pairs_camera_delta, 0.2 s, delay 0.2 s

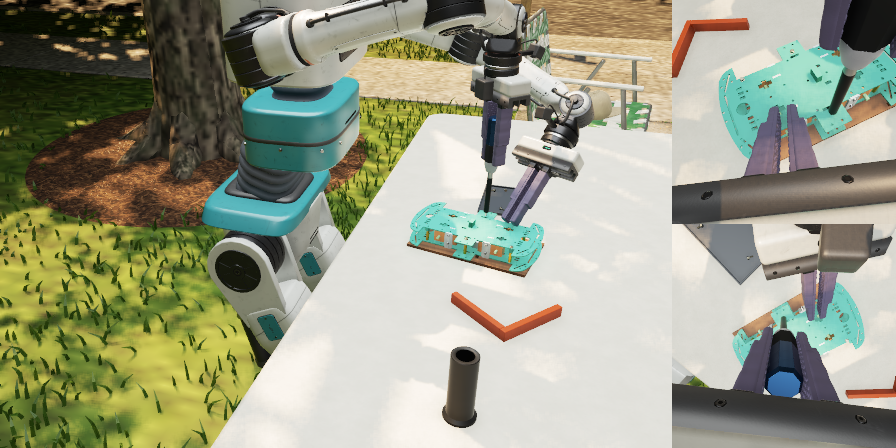R 310 -134 1268, 3 88 47, 36 43 -83, 28. L 352 -13 1283, -53 84 -7, -66 -35 67, 9. Base. Camera 658, -1 -88 -47

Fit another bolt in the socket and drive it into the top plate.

R: position x=+0 y=+1 z=+0 rotation rx=+0.2 ry=-0.1 rz=+0.2 grip=-10 | L: position x=+0 y=+2 z=+2 rotation rx=+0.3 ry=+0.0 rz=-0.2 grip=+1 | base forward=+0 left=+0 turn_left=+0.0
